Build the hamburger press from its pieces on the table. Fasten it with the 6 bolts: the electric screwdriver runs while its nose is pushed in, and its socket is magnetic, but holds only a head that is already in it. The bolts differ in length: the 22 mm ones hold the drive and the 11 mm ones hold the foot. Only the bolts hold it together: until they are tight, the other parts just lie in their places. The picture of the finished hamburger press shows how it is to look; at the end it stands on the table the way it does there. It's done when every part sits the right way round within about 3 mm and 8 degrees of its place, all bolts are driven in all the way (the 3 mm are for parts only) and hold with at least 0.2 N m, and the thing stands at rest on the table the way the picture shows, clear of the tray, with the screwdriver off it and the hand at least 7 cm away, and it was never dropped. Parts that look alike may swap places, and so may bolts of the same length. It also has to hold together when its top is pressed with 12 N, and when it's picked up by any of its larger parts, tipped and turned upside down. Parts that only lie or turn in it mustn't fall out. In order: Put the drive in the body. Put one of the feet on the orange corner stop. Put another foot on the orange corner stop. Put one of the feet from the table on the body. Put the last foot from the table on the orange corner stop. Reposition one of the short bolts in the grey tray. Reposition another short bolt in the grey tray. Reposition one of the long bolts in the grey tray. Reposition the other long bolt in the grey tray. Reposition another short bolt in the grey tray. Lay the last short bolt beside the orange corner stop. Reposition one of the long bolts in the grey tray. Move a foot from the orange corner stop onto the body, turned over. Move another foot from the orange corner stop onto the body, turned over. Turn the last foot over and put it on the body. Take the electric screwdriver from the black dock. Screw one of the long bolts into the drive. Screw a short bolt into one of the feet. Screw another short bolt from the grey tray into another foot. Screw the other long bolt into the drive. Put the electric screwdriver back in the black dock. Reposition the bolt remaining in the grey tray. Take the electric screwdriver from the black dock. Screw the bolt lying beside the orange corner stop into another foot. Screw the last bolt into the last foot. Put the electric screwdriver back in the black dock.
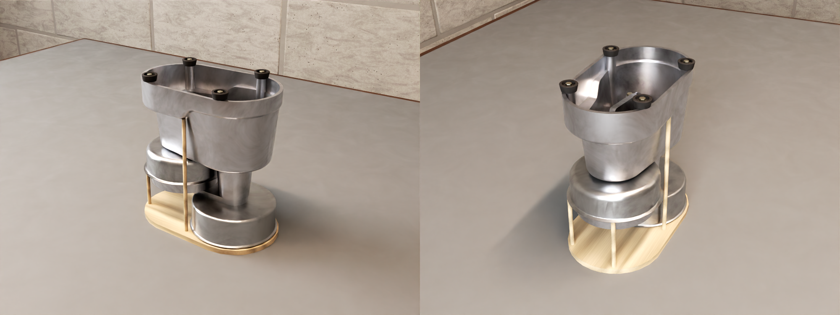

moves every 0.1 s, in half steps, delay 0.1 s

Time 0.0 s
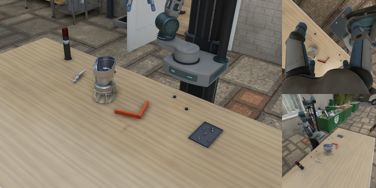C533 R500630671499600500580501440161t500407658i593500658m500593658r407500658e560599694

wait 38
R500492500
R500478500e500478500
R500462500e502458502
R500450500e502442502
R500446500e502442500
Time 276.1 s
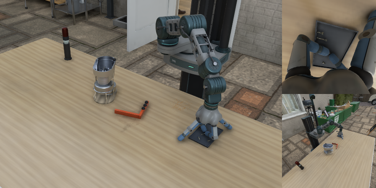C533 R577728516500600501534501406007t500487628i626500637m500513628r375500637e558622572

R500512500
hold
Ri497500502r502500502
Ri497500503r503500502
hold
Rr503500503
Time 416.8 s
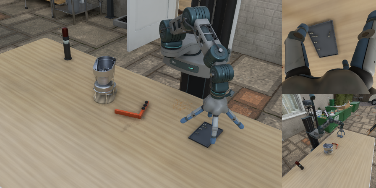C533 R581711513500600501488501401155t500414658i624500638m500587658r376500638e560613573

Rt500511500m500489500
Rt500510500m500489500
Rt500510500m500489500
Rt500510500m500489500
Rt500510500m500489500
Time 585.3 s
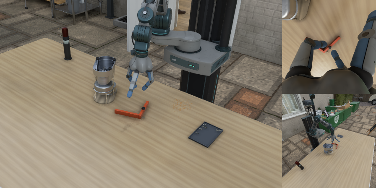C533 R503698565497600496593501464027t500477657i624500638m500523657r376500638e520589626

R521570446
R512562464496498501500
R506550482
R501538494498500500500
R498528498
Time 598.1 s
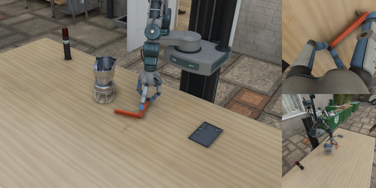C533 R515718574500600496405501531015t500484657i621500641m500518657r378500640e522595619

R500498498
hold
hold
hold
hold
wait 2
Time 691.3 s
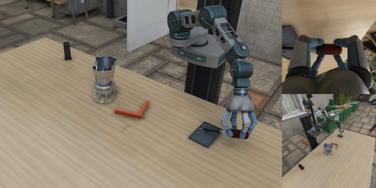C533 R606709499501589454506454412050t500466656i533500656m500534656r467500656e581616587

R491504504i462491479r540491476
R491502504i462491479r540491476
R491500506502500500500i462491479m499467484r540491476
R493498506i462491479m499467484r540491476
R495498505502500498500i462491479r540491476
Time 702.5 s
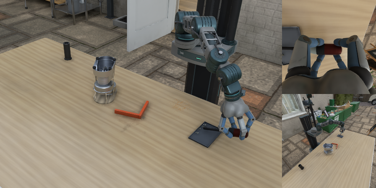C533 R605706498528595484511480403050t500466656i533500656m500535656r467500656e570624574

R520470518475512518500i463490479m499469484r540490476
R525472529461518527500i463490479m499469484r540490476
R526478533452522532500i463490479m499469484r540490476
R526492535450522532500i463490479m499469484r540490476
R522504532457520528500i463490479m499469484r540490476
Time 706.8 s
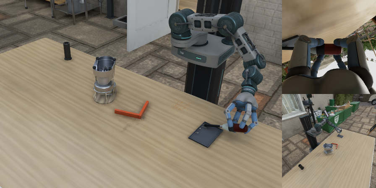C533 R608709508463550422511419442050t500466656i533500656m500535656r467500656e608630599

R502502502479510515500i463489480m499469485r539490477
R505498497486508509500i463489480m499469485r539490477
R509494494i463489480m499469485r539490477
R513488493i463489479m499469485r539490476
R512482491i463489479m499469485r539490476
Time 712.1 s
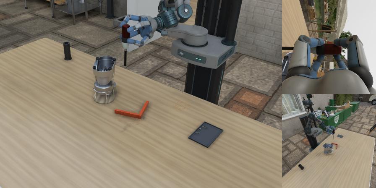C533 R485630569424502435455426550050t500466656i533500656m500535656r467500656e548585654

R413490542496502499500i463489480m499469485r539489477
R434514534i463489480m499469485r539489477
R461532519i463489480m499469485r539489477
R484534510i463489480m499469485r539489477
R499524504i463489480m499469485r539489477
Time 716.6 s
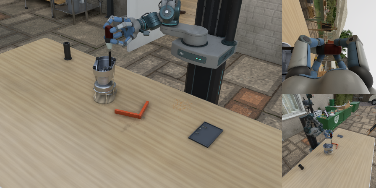C533 R468636578424502436454428552049t500466656i533500656m500535656r467500656e540586657

Ri463489480m499469485r539489477
Ri463489480m499469485r539489477
Ri463489480m499469485r539489477
Ri463489480m499469485r539489477
Ri463489480m499469485r539489477
Ri463489480m499469485r539489477
Ri463489480m499469485r539489477
Ri463489480m499469485r539489477
Ri463489480m499469485r539489477
Ri463489480m499469485r539489477
Ri463489480m499469485r539489477
Ri463489480m499469485r539489477
Ri463489480m499469485r539489477
Ri463489480m499469485r539489477
R498500500i463489480m499469485r539489477
Ri463489480m499469485r539489477
R498498500i463489480m499469485r539489477
Ri463489480m499469485r539489477
Ri463489480m499469485r539489477
Ri463489480m499469485r539489477
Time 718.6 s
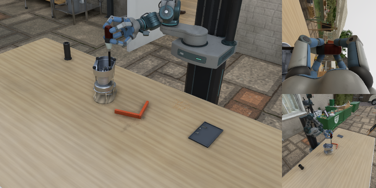C533 R468636578424502436454428552049t500466656i533500656m500535656r467500656e540586657

Ri463489480m499469485r539489477
Ri463489480m499469485r539489477
Ri463489480m499469485r539489477
Ri463489480m499469485r539489477
Ri463489480m499469485r539489477
Ri463489480m499469485r539489477
Ri463489480m499469485r539489477
Ri463489480m499469485r539489477
Ri463489480m499469485r539489477
Ri463489480m499469485r539489477
Ri463489480m499469485r539489477
Ri463489480m499469485r539489477
Ri463489480m499469485r539489477
R500502502i463489480m499469485r539489477
R500506502i463489479r539489477
R502508500i463489479r539489477
R502508498i463489479r539489477
R500508498500500500500i463489479r539489477
Ri463489479r539489477
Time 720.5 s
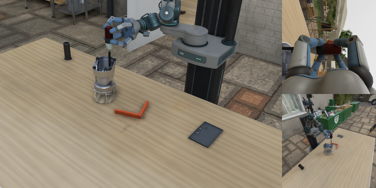C533 R468637578424501436454428553049t500466656i533500656m500535656r467500656e540587656

Ri463489479r539489477
R500504500i463489479r539489477
Ri463489479r539489477
Ri463489479r539489477
Ri463489479r539489477
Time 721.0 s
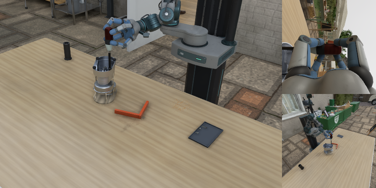C533 R468638578424502436454428553049t500466656i533500656m500535656r467500656e540587656

Ri463489479r539489477
Ri463489479r539489477
Ri463489479r539489477
Ri463489479r539489477
Ri463489479r539489477
Ri463489479r539489477
Ri463489479r539489477
Ri463489479r539489477
Ri463489480m499469485r539489478
R500500498i463489480m499469485r539489478
R499500496i463489479r539489477
R501500496i463489479r539489477
R504498499i463489479r539489477
R505498503i463489479r539489477
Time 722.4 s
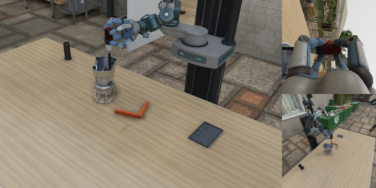C533 R468638578423502436454428552049t500466656i533500656m500535656r467500656e539587655

R501500506i463489479r539489477
R495500505i463489480m499469485r539489478
R494502501i463489480m499469485r539489478
R497500497i463489479r539489477
R501500496i463489479r539489477
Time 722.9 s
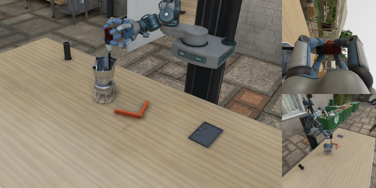C533 R467638578424501436454428553049t500466656i533500656m500535656r467500656e539587656

R503502497i463489479r539489477
Ri463489479r539489477
R502502502i463489479r539489477
R499502504i463489480m499469485r539489478
Ri463489480m499469485r539489478
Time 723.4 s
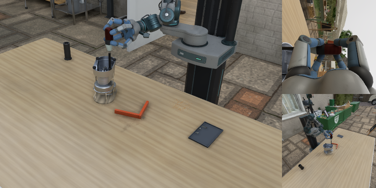C533 R468638578424502436454428552049t500466656i533500656m500535656r467500656e540587655

R498500500i463489479r539489477
R498500498i463489479r539489477
R499500496i463489479r539489477
R502500498i463489480m499469485r539489478
R502502500i463489480m499469485r539489478
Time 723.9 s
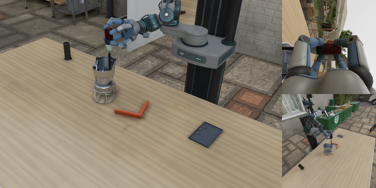C533 R468638578424502436454428553049t500466656i533500656m500535656r467500656e539587655

R502502502i463489479r539489477
R500502502i463489479r539489477
Ri463489479r539489477
Ri463489480m499469485r539489478
Ri463489480m499469485r539489478
Ri463489479r539489477
Ri463489479r539489477
Ri463489479r539489477
Ri463489480m499469485r539489478
Ri463489480m499469485r539489478
Ri463489479r539489477
Ri463489479r539489477
Ri463489479r539489477
Ri463489480m499469485r539489478
Ri463489480m499469485r539489478
Ri463489479r539489477
Ri463489479r539489477
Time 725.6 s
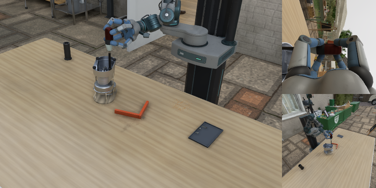C533 R468638578424501436454428553049t500466656i533500656m500535656r467500656e540588655

Ri463489479r539489477
R500506500i463489480m499469485r539489478
R500510500i463489480m499469485r539489478
R500510498i463489479r539489477
Ri463489479r539489477
Ri463489479r539489477
Ri463489480m499469485r539489478
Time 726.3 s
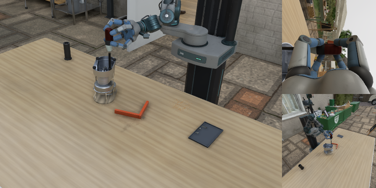C533 R468639578424501436455428553049t500466656i533500656m500535656r467500656e540588654

Ri463489480m499469485r539489478
Ri463489479r539489477
Ri463489479r539489477
Ri463489479m499469484r539489477
R500508500i463489480m499469485r539489478
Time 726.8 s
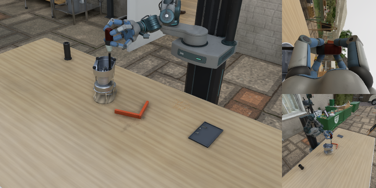C533 R468639578424501436454428553049t500466656i533500656m500535656r467500656e540588654

Ri463489480m499469485r539489478
Ri463489479r539489477
Ri463489479m499469484r539489477
Ri463489479m499469484r539489477
Ri463489480m499469485r539489478
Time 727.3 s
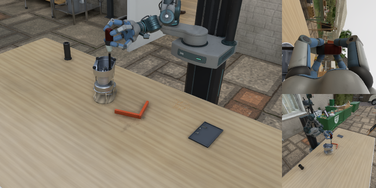C533 R468639578424501435454428553049t500466656i533500656m500535656r467500656e540588654

R498506500i463489480m499469485r539489478
R498508500i463489479m499469484r539489477
Ri463489479m499469484r539489477
Ri463489480r539489478
Ri463489480m499469485r539489478
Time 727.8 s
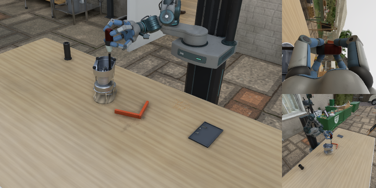C533 R468640578424501435454428553050t500466656i533500656m500535656r467500656e539589654

R500508500i463489480m499469485r539489478
Ri463489479m499469484r539489477
Ri463489479m499469484r539489477
Ri463489479m499469484r539489477
Ri463489480m499469485r539489478
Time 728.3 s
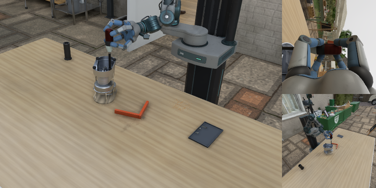C533 R468640578424501435454428553049t500466656i533500656m500535656r467500656e540589654

R498508498i463489480m499469485r539489478
Ri463489479m499469484r539489477
Ri463489479m499469484r539489477
R500508500i463489479m499469484r539489477
Ri463489480r539489478
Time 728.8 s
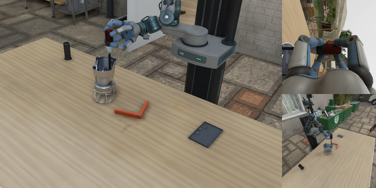C533 R468640578424501435454428553050t500466656i533500656m500535656r467500656e539589654

Ri463489480r539489478
Ri463489480r539489478
Ri463489479m499469484r539489477
Ri463489479m499469484r539489477
R498508500i463489480m499469484r539489477
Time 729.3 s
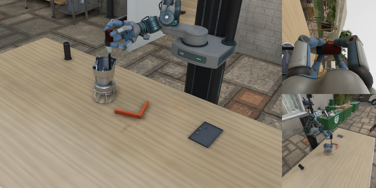C533 R468640578424501435454428553049t500467656i533500656m500535656r466500656e539589654

Ri463489480r539489478
R500510500i463489480r539489478
Ri463489480r539489478
R500500498500500500500i463489480r539489478
R498500498i463489480r539489478
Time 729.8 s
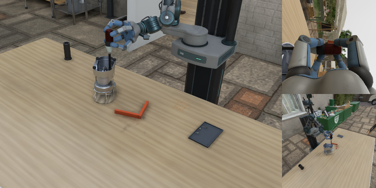C533 R468640578424501435455428553050t500466656i533500656m500535656r467500656e540589653

Ri463489480r539489478
Ri463489480r539489478
Ri463489480r539489478
Ri463489480r539489478
Ri463489480r539489478
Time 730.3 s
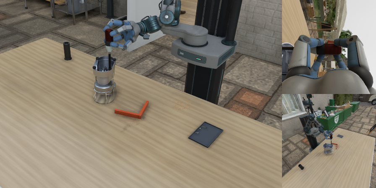C533 R468640578424501435454428553050t500466656i533500656m500535656r467500656e539589654

Ri463489480r539489478
Ri463489480m499469484r539489477
Ri463489480m499469484r539489477
Ri463489480m499469484r539489477
R498500500i463489480r539489478
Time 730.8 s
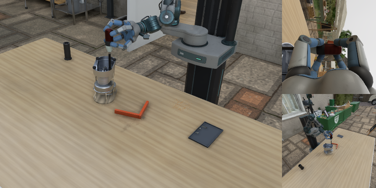C533 R468640578424501435454428553050t500466656i533500656m500535656r467500656e539589654

R498496500i463489480r539489478
R498490500i463489480m499469484r539489477
R498484500i463489480m499469484r539489477
R500476500i464489480m499469484r539489477
R500472502500500500500i464489480m499469484r539489477
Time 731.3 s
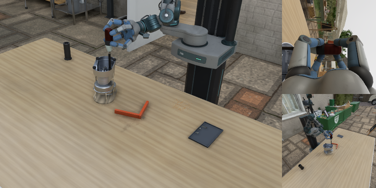C533 R468639578424502435454428553050t500466656i533500656m500535656r467500656e539587655

R500478500i464489480m499469484r539489477
R500482500i464489480m499469484r539489477
R500488500i464489480m499469484r539489477
Ri464489480m499469484r539489477
Ri464489480m499469484r539489477
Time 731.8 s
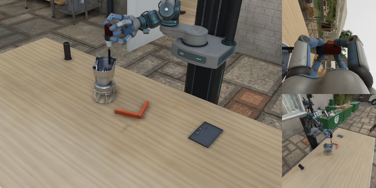C533 R468634578424502435454428553050t500466656i533500656m500535656r467500656e540584659

Ri464489480m499469484r539489477
Ri464489480m499469484r539489477
Ri464489480m499469484r539489477
Ri464489480m499469484r539489477
Ri464489480m499469484r539489477
Ri464489480m499469484r539489477
Ri464489480m499469484r539489477
Ri464489480m499469484r539489477
Ri464489480m499469484r539489477
Ri464489480m499469484r539489477
Ri464489480m499469484r539489477
Ri464489480m499469484r539489477
Ri464489480m499469484r539489477
Ri464489480m499469484r539489477
Ri464489480m499469484r539489477
Ri464489480m499469484r539489477
Ri464489480m499469484r539489477
Ri464489480m499469484r539489477
Ri464489480m499469484r539489477
Ri464489480m499469484r539489477
Ri464489480m499469484r539489477
Ri464489480m499469484r539489477
Ri464489480m499469484r539489477
Ri464489480m499469484r539489477
Ri464489480m499469484r539489477
Ri464489480m499469484r539489477
Ri464489480m499469484r539489477
Ri464489480m499469484r539489477
Ri464489480m499469484r539489477
Ri464489480m499469484r539489477
Ri464489480m499469484r539489477
Ri464489480m499469484r539489477
Ri464489480m499469484r539489477
Ri464489480m499469484r539489477
Ri464489480m499469484r539489477
Ri464489480m499469484r539489477
Ri464489480m499469484r539489477
Ri464489480m499469484r539489477
Ri464489480m499469484r539489477
Ri464489481m499469485r539489477
Ri464489481m499469485r539489477
Ri464489480m499469484r539489477
Ri464489480m499469484r539489477
Ri464489480m499469484r539489477
Ri464489481m499469485r539489477
Ri464489481m499469485r539489477
Ri464489481m499469485r539489477
Ri464489480m499469484r539489477
Ri464489480m499469484r539489477
Ri464489481m499469485r539489477
Ri464489481m499469485r539489477
Ri464489481m499469485r539489477
Ri464489481m499469485r539489477
Ri464489481m499469485r539489477
Ri464489481m499469485r539489477
Ri464489481m499469485r539489477
Ri464489481m499469485r539489477
Ri464489481m499469485r539489477
Ri464489481m499469485r539489477
Ri464489481m499469485r539489477
Ri464489481m499469485r539489477
Ri464489481m499469485r539489477
Ri464489481m499469485r539489477
Ri464489481m499469485r539489477
Ri464489481m499469485r539489477
Ri464489481m499469485r539489477
Ri464489481m499469485r539489477
Ri464489481m499469485r539489477
Ri464489481m499469485r539489477
R503492497i464489481m499469485r539489477
R511478493i464489481m499469485r539489477
R529474481i464489481m499469485r539489477
R554482465504498499500i464489481m499469485r539489477
R575500450508494498500i464489481m499469485r539489477
